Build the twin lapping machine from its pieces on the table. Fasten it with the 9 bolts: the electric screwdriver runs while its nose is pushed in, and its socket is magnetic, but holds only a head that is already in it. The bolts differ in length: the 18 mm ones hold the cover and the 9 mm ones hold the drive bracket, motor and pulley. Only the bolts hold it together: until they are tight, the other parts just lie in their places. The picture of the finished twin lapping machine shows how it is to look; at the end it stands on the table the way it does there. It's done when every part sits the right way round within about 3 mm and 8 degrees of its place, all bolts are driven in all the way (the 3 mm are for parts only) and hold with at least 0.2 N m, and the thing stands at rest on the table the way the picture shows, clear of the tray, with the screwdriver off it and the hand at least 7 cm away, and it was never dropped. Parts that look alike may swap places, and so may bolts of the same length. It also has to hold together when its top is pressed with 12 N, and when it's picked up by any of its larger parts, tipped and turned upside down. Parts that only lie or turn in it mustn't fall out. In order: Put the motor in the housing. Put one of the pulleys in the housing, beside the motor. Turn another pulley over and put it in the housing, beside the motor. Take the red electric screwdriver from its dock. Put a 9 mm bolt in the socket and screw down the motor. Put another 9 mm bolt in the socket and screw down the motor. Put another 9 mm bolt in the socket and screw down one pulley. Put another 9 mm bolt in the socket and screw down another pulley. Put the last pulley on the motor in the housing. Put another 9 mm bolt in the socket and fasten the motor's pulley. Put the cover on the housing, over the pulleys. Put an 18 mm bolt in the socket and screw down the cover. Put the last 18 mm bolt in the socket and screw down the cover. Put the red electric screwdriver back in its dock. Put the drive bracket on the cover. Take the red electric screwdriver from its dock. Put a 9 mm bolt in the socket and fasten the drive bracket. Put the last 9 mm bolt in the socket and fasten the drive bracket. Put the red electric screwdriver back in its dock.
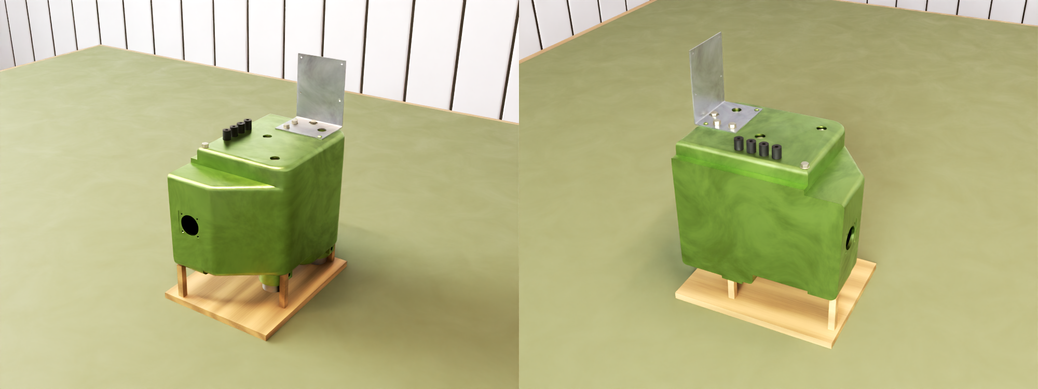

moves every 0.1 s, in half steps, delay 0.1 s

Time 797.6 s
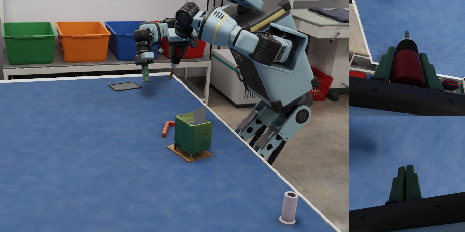C522 R478680801512591460549460423002e501634894 L509627723485587546405500470037e587603674

R538474413471446521500
R538472413470448524500
R538472416470450527500
R538470416468450528500
R536472417469452529500
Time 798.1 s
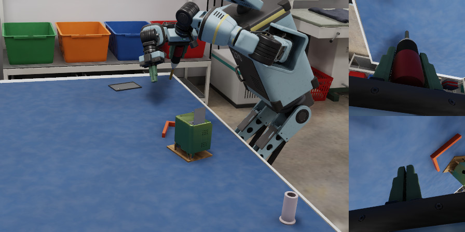C522 R488672777517581444587461470002e500638882 L509627723485587546405500470037e587603674

R535472415469454532500e497508451
R537472414467456533500
R536472417469460532500
R535474423472464530500
R531484433479474522500
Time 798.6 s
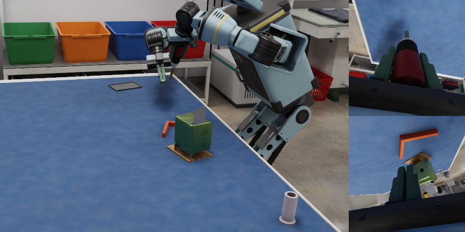C522 R498664753521569430598489518002e499641868 L509627723485587546405500470037e587604674

R521492448486484515500
R514498465493492507500
R508500480497498502500
hold
hold
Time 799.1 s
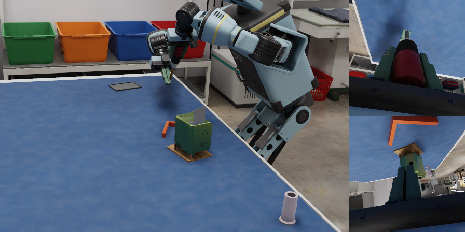C522 R502663742522564427596501530002e501642858 L509627723485587546405500470037e587604674

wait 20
R502498499
R504494495
R505492489
R505490489
R504488492
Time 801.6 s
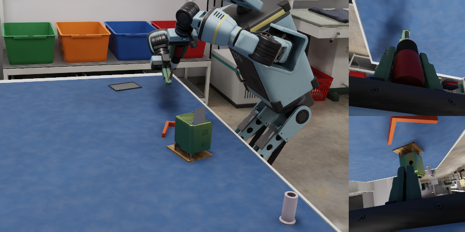C522 R503662741522564427596500529002e501642856 L509627723485587546405500470037e587604674

R503488493
R502490496
R500492497
R500492497
R502494496
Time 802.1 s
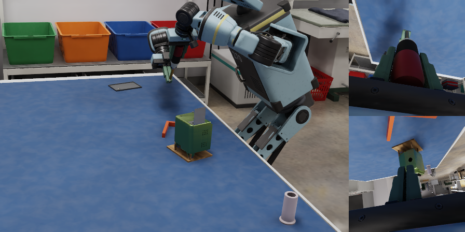C522 R503659739522564427596500529002e501640855 L509627723485587546405500470037e587604674

R502494496
R500494497
R502490496
R501490494
R503488493
